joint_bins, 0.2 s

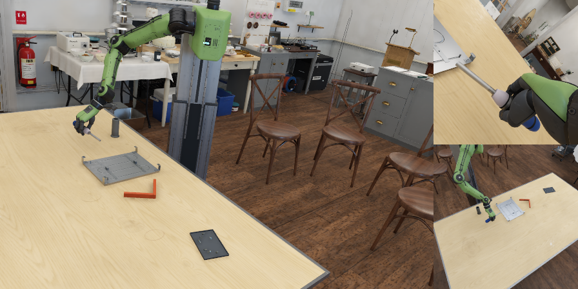R joints -40 54 84 -38 82, 212 -590 845, -14 -15 -98, 68 -73 1, 4, tips 16 38 123, 24 58 124, 5 57 123, -10 43 56. Torso joints 871. Base. Camera 2054 -379 1657, -89 23 -40, 18 97 15

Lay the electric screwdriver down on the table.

128 126 125 124 141 0 128 128 128 128 128 128 128 128 128 128 128 128 128 128 128 128
